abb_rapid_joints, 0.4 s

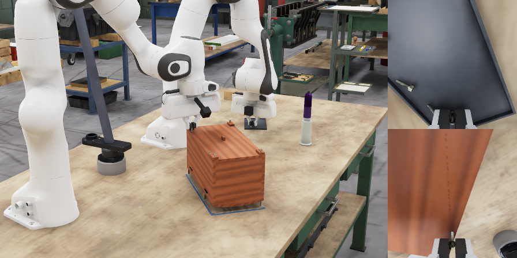R joints 34 0 27 141 0 39 94, 291 56 197, 0 0 -100, -54 -84 0, 6. L joints -37 20 -13 156 42 7 -186, 247 677 21, 0 -1 -100, 100 -8 0, 6. Camera 1131 -1455 757, -46 83 -32, 88 48 -1
T_ROB_R: MoveAbsJ [34.0,-0.2,26.9,141.2,-0.1,38.9,93.8], vmax, fine, tool0;
T_ROB_R: g_MoveTo 6.1;
T_ROB_L: MoveAbsJ [-36.9,20.2,-12.9,155.6,42.3,6.7,-185.7], vmax, fine, tool0;
T_ROB_L: g_MoveTo 5.9;

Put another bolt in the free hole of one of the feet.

T_ROB_R: MoveAbsJ [34.0,0.4,26.9,141.3,-0.5,38.3,94.1], vmax, fine, tool0;
T_ROB_R: g_MoveTo 0.2;
T_ROB_L: MoveAbsJ [-38.2,21.0,-11.4,155.1,43.2,6.0,-186.5], vmax, fine, tool0;
T_ROB_L: g_MoveTo 7.9;
